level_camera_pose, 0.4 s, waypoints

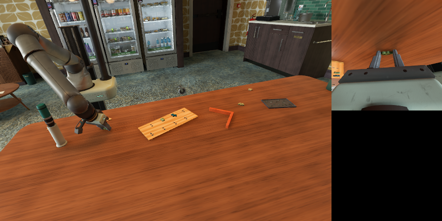R -358 507 687, 14 89 43, -95 0 32, 34. Base. Camera 522, -4 53 85, 100 8 0
R410627422514589543405500532034 B500500500

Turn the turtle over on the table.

R410627422514589543405500532047
